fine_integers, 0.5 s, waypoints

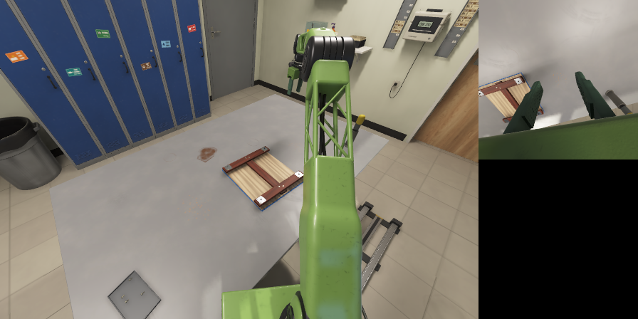R 1075 -222 295, 2 2 -100, 47 -88 0, 60. Base. Head -5 42. Camera 23 187 748, 74 -7 -67, -9 -100 0
107475,-22212,29451,-30387,-7522,-387,6033,0,0,0,-888,7333

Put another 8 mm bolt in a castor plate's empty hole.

107496,-22203,29476,-30384,-7516,-376,6032,466,-566,2957,-862,7344
